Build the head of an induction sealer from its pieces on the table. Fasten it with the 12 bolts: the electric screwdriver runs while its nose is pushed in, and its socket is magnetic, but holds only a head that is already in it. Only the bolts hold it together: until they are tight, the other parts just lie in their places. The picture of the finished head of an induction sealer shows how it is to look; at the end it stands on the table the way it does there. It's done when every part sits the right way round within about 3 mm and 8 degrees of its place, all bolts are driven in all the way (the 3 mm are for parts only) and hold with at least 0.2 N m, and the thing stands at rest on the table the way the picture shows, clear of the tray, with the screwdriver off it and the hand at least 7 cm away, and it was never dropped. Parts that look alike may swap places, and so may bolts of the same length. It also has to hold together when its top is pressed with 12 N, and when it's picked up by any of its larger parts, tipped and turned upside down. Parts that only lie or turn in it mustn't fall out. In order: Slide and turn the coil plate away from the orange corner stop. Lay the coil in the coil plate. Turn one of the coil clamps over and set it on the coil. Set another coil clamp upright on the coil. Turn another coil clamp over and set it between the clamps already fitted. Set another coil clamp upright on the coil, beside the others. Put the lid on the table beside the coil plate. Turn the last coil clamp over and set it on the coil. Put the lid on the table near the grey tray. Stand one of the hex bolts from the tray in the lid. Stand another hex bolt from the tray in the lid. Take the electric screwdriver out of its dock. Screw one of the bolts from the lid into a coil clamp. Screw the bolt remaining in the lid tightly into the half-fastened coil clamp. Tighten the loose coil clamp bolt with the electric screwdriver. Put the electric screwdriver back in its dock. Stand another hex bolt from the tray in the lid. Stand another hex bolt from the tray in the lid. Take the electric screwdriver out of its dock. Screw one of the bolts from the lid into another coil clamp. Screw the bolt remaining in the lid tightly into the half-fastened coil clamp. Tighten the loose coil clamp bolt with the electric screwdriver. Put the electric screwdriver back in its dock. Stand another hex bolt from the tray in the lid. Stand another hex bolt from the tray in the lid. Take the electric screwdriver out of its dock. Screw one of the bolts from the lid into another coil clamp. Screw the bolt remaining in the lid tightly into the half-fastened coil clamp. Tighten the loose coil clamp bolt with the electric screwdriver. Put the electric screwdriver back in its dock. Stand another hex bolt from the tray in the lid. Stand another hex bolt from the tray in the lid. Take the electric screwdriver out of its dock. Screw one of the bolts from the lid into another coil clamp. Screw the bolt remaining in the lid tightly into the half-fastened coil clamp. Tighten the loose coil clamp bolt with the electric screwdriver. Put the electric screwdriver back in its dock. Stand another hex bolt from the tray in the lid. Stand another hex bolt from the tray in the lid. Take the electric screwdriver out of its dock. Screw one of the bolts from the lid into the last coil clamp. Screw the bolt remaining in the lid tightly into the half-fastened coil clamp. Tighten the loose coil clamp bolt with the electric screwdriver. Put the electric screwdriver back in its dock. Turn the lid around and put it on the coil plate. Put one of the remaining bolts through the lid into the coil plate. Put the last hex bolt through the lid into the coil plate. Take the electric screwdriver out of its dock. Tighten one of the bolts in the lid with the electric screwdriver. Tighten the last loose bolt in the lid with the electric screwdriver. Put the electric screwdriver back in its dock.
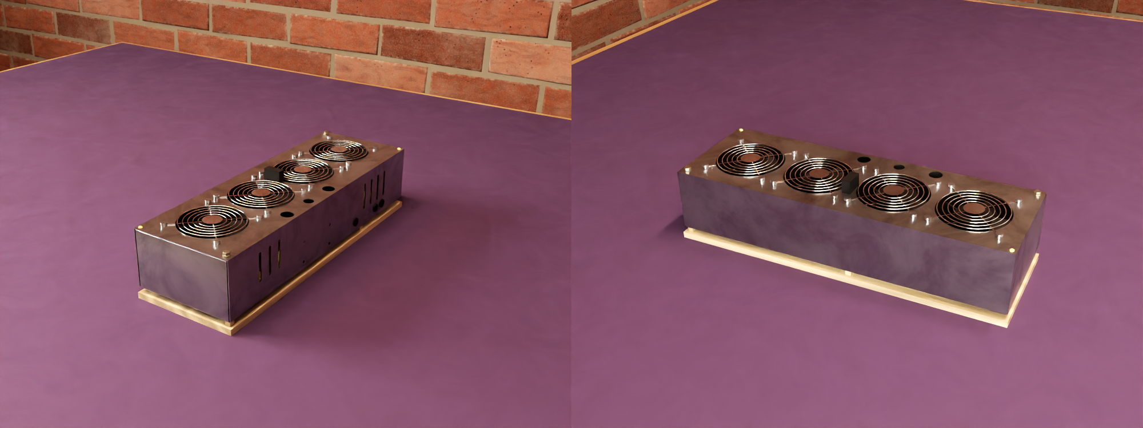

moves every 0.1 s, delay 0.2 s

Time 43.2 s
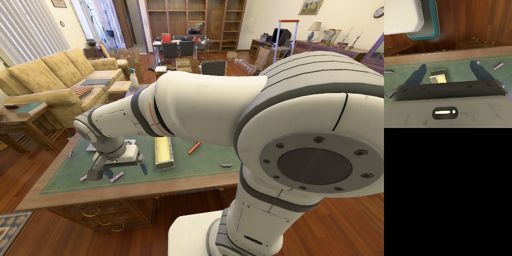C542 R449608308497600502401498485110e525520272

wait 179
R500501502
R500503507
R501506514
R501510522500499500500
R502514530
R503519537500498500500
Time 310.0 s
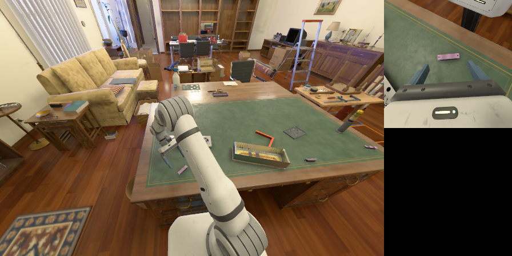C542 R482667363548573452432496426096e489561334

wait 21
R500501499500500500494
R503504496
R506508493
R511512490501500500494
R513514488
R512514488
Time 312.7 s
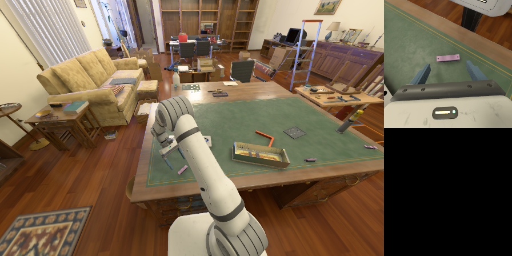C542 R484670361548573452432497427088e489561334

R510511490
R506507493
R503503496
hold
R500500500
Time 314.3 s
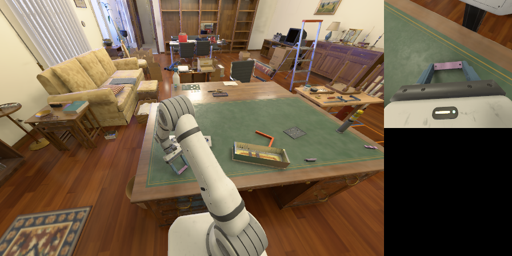C542 R489676355549573453433497426070e489561334

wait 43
R501497500
R502493500500501500500
R505486502499502502500
R509480504499503505500
R516475508498504508500
R522474511497506510500
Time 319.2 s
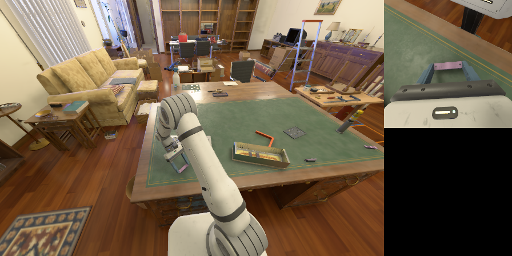C542 R491672356546574451431495427070e491559334

R523478511498506511500
R520483508499505510500
R517486507499505509500
R517487509499504508500
R519487509500504509500
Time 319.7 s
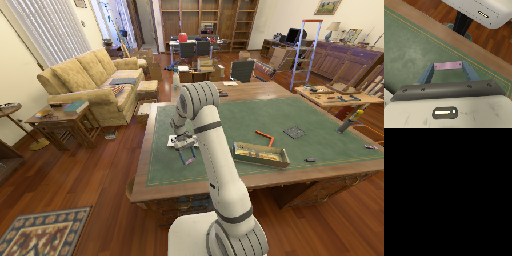C542 R502661361527579445427480435070e506549332

R520488509501504509500
R520490509501505509500
R519491509501505509500
R520491509501504509500
R521492509502503510500
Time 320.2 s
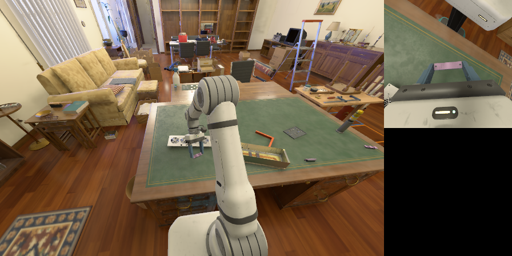C542 R514654366506583444426466441070e521543330

R520494510502504510500
R520494510502504509500
R521495511503503509500
R522496511504503509500
R522497511504503509500
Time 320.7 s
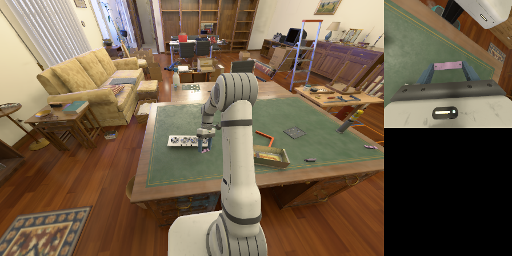C542 R524651371489584447429456445070e530541330

R521497511504503509500
R521498511504503509500
R523499512505503508500
R523499512505502508500
R523499512505502508500
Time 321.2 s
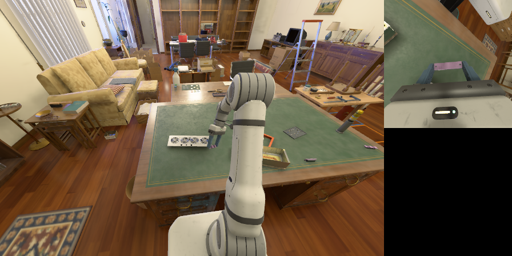C542 R538650378470585456435448444070e542542330

R523500512506502507500
R522500512507502507500
R522500512507502507500
R522501512507502507500
R522501511508501507500
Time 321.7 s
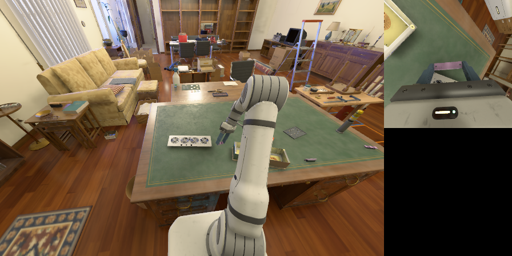C542 R550650385457584467440446441070e552544331

R523500511508501506500
R524499512508501505500
R524500512508501505500
R524501512509500505500
R523502511509500505500
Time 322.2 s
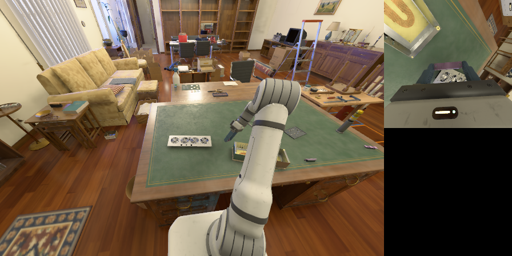C542 R563650391447582480445449434070e561547331

R523502511509500504500
R524502512510500504500
R532505517513500505500
R541510522517500505500
R546514524518499505500
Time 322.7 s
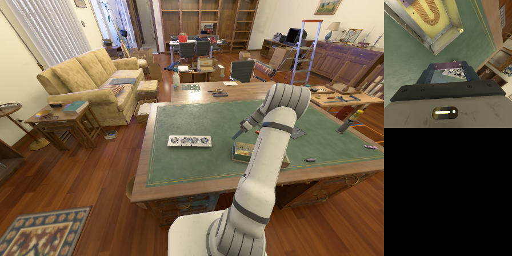C542 R575651398440580494449456426070e568550332

R545516523518499504500
R544520522518499502500
R542524521518498501500
R539527519517498500500
R536528517515499500500
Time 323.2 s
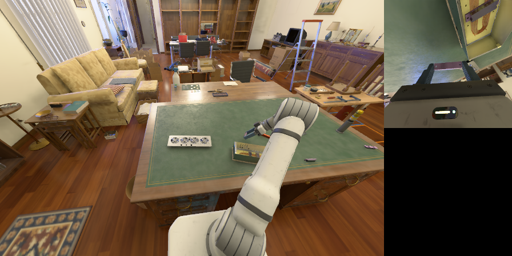C542 R601660411434573519455482413070e587567335

R528526513512499499500
R521524509509499499500
R512519505506500499500
R505514502
R501508501
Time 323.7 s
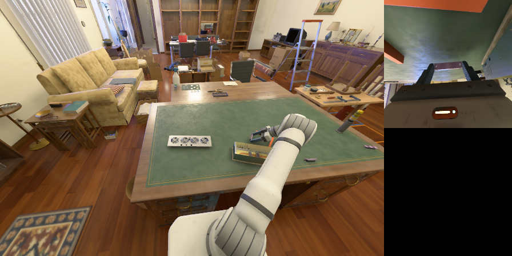C542 R615673417434568532457500410070e596581337

R500505501500500500518
hold
hold
hold
hold
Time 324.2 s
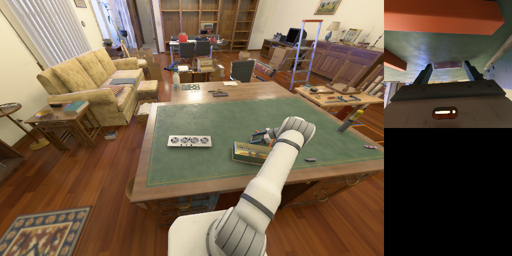C542 R615676418434568533456501410085e598585338

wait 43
R501498500
R503495499
R505491497499499499500
R506487496498499498500
R504486497494497496500
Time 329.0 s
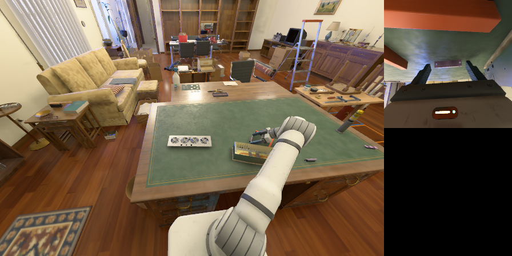C542 R616675417434568533456501410088e598584338

R501485497490495493494
R496488499485494487500
R492490499481494482494
R490494501479495479494
R492497502479496477494
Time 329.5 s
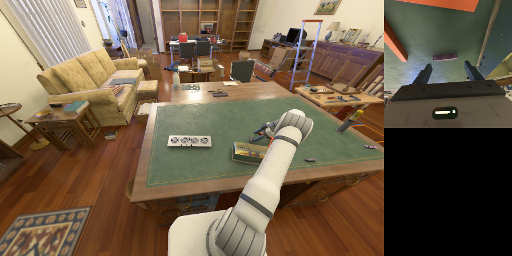C542 R616668416444582514463490408080e594580339

R493500501480497475494
R494501501481497473494
R494501503483498472496
R494502504485498471500
R495503504487498470500
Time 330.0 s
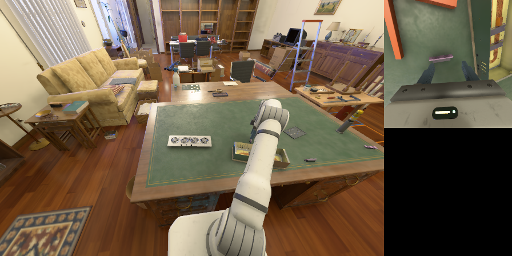C542 R611667417486597478460474412066e578578348

R495502504489498469500
R495503505491496468500
R494505505493495468500
R494506506495495471500
R494507506497494475500
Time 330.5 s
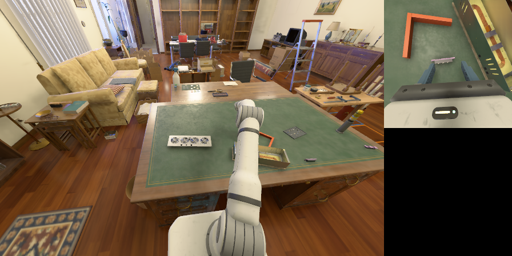C542 R608668420540583460450483415066e561583357

R495506506499494481500
R495505504499496487500
R498503502500498493500
hold
hold
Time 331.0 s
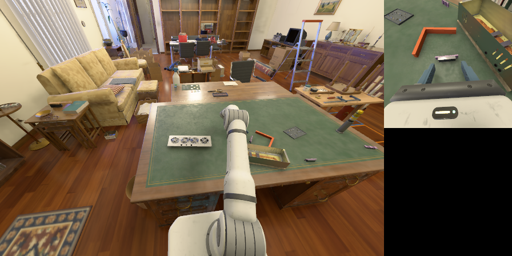C542 R604672423570561462454497411066e550590362

hold
hold
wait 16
R502501499
R505503498499500500500
R509505496
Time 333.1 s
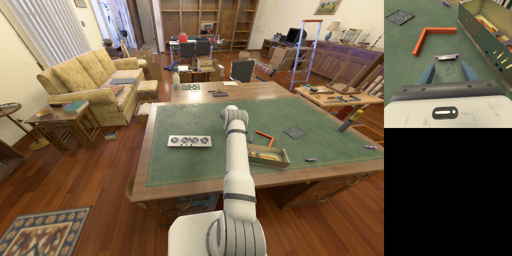C542 R604672423570560462454498411066e550591362

R512507495
R513508495
R511508496
R507506496
R504503497
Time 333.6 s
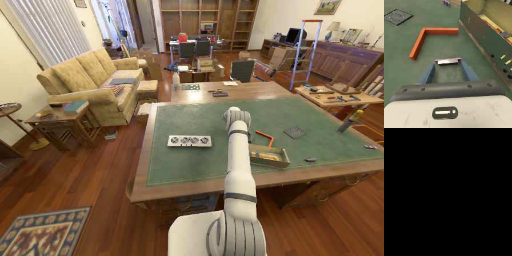C542 R610676421570560462454497411066e553593362

R502501499
hold
R500500500500500500494
hold
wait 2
R500500500500500500494
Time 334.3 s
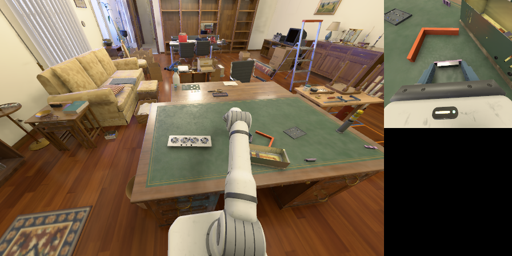C542 R611676420570560462454497411065e554593362

hold
R500500499500500500494
hold
hold
hold
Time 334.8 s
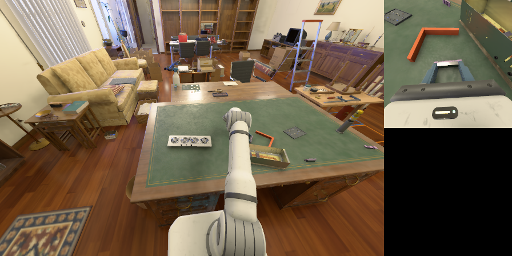C542 R611676420570560462454497411052e554593362

R500500500500500500494
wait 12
R500498500
R500495500
R501490500502501499500
R501486500506503498500
R500484500511506496500
R500485499516510495500
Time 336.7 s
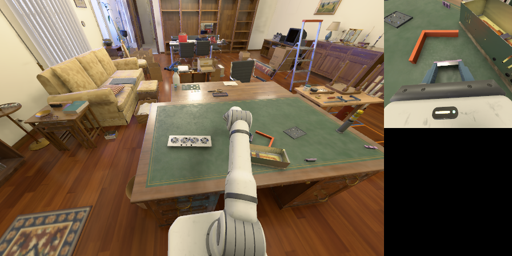C542 R612673420570560463452501412052e554590361

R500487499521513494500
R500490499524515493500
R499492499526516493500
R499494500526517493500
R500496499526518494500
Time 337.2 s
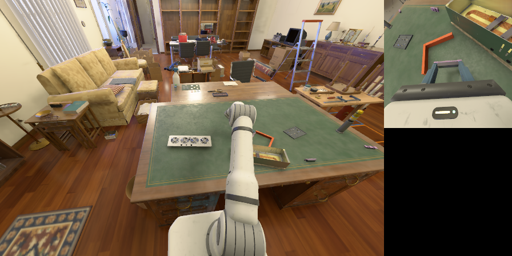C542 R612665419570566471435539435052e554580358

R500498499526518495500
R500498499526518495500
R500499499526518495500
R500500500526519496500
R500500500526519497500
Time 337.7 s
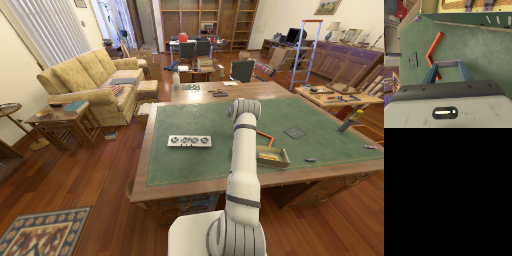C542 R612663417568570481427567486052e554573354

R500500499525519497500
R500499499525520497500
R500500500525520498500
R500501499525520498500
R500501499525520499500
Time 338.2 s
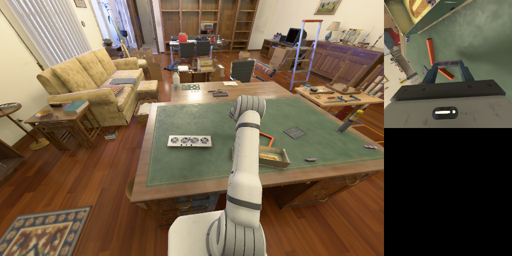C542 R612663415567574489435565539052e555569352

R500503499525521500500
R500504500524521500500
R499505500524521500500
R499507499524520501500
R500509499523520502500
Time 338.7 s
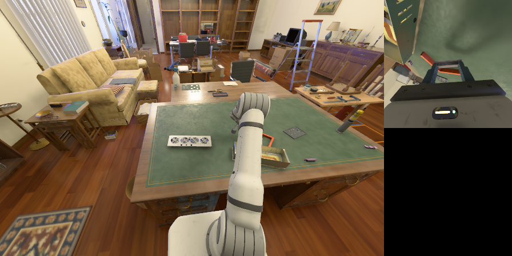C542 R611666413565576498460537584052e556565349

R500510499519517502500
R499511500515514502500
R500511499510509501500
R500510499505505500500
R500509500
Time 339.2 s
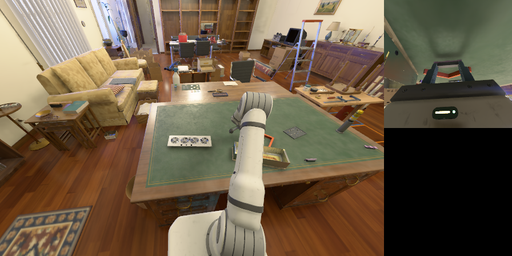C542 R610672412563577504490503599052e557564348

R500506501501500500514
R500503500
R500500499500500500500
hold
R500500500
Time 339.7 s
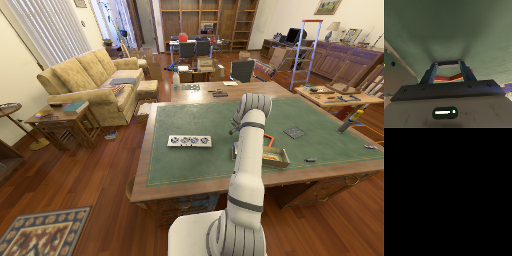C542 R610676412563577505492499600066e557565349

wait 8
R499497500
R497494500
R495490500500500501500
R493488500500500502500
R494489499499500505500
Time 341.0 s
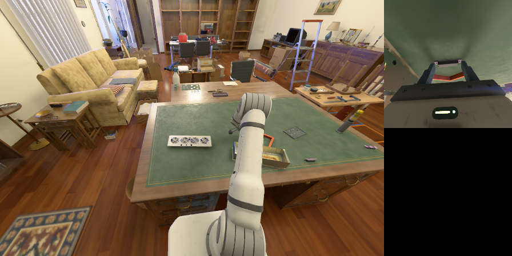C542 R609674412563577505492500600066e557564348

R496491499499500509500
R500495499499501513500
R502498499499501515510
R504499499499500517500
R505500499499500518500
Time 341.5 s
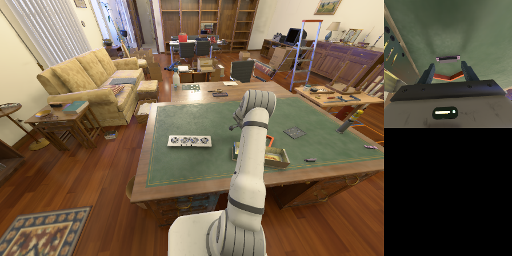C542 R607669412553585504493500600066e558561345

R505500500499500519500
R504501500499500519500
R504500500500500518500
R503500501500500516500
R502499502500500512500
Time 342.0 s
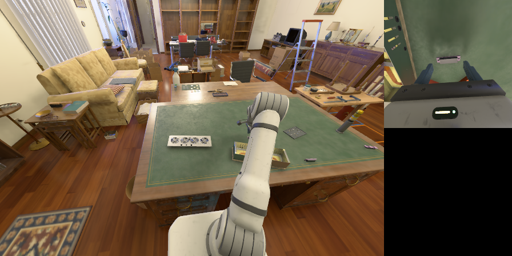C542 R610669412522597502493500600076e568562343

R501499501500499508500
R501499500501499505500
R500499500501500502500
hold
hold
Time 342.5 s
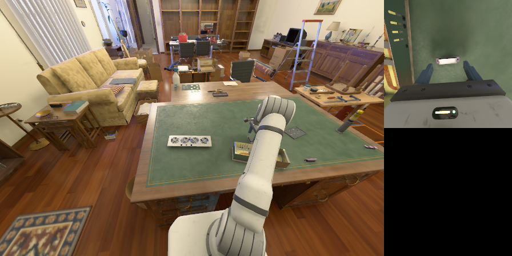C542 R611669413502600503492497600076e574566343

hold
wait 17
R500501500500500500486
R500505499
R501510499
R501515499
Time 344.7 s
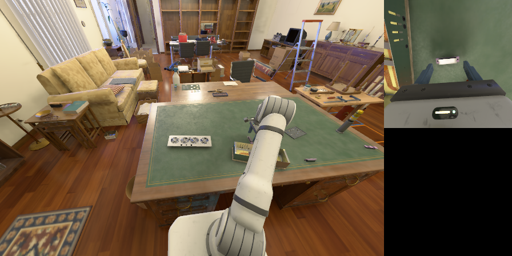C542 R611669413502600503492497600076e574566343

R500517499499500500500
R499513499
R500506500
R500502500
hold
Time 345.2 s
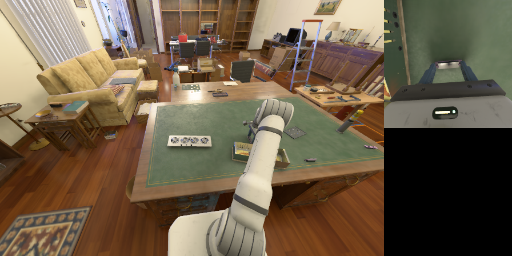C542 R611676412502600502492498600062e575570345

R500500500500500500460
R500500500500500500460
R500500500500500500460
R500500499500500500490
R500500499500500500490
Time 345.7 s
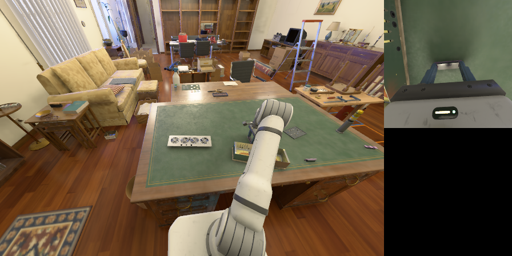C542 R611676412502600502492498600052e575570345

R500500500500500500490
hold
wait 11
R500497500
R499494500
R499487498500501500500
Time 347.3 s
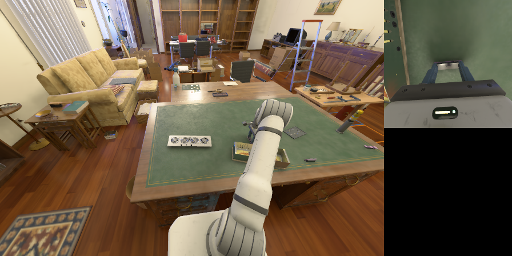C542 R611676412502600502492498600052e575570345

R500480495
R499472490500502500500
R497466484500503500500
R496463478500504500500
R495464471500505500500
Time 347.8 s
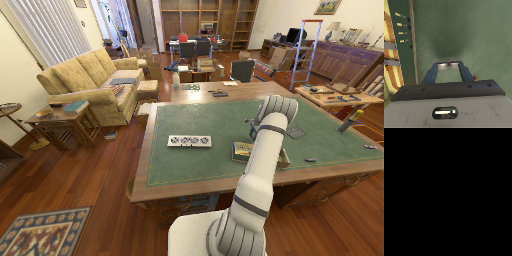C542 R611666409503600502495498600052e574564341

R494468464500506500500
R492473460499508500500
R491482457499508500500
R490493457499508500500
R491505460499507500500
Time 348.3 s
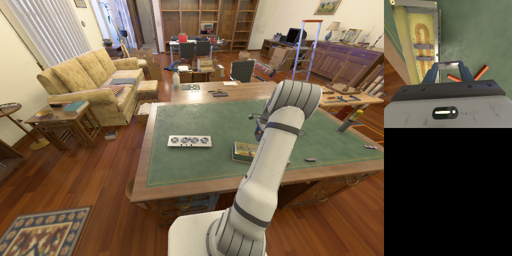C542 R607649391503600502506497600052e569546327

R492515466500506500500
R494523476500505500500
R497528485
R499528492499502501500
R500524497500501500500
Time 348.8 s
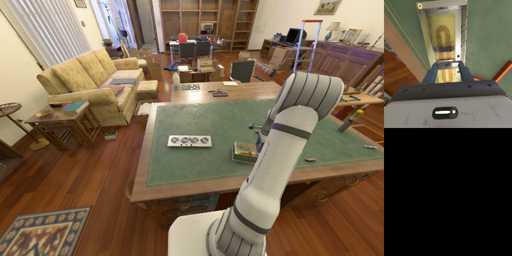C542 R603658373504600502518498598052e567538317

R499518499
R499512500
hold
R500501500
R500500500
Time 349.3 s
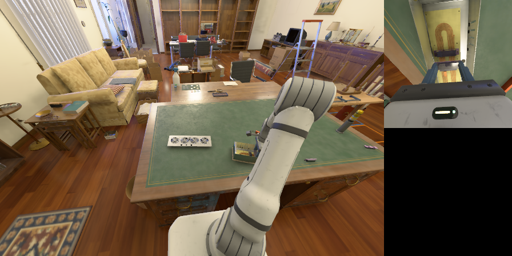C542 R602666372504600501519498598052e569542321

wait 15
R500500500
R500504500
R499508500
R499511499
R499511499499500500500
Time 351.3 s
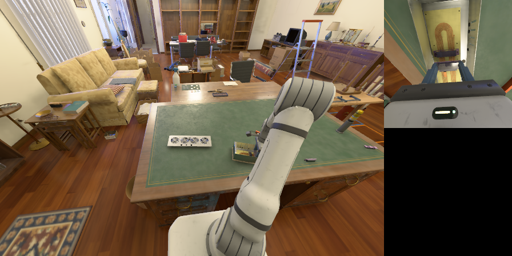C542 R603668372504600501519498598052e569542322

R499508498
R499505499500500500500
hold
hold
hold
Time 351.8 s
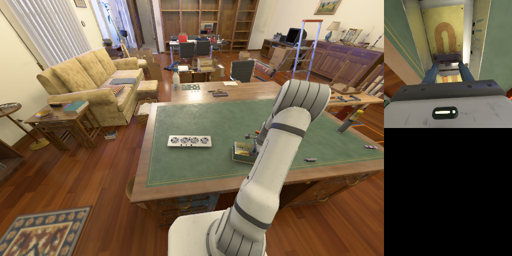C542 R602672372504600501519499598052e570544324

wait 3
R500501500
R500502500
R500502500
R500502500
R500503500
R500500500
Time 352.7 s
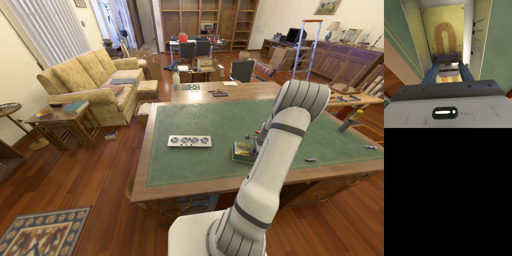C542 R602673372504600501519498598052e571545324

hold
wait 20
R501501500
hold
R500501499
R500501498
